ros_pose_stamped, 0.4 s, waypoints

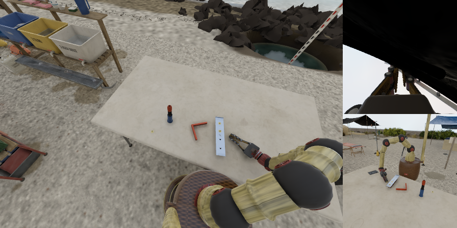R 486 -199 23, 66 71 -23, -71 50 -49, 9. Base. Camera 45 196 952, 52 9 -85, 16 -99 0
pose: {position: {x: 0.4858, y: -0.1992, z: 0.0234}, orientation: {x: -0.491, y: 0.613, z: 0.091, w: 0.612}}
gripper: {position: 0.0094}
base: {forward: 0.0000, left: 0.0000, turn_left: 0.000}

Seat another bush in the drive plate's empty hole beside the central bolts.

pose: {position: {x: 0.4858, y: -0.1992, z: 0.0214}, orientation: {x: -0.491, y: 0.614, z: 0.090, w: 0.612}}
gripper: {position: 0.0079}
base: {forward: -0.0001, left: -0.0008, turn_left: 0.001}
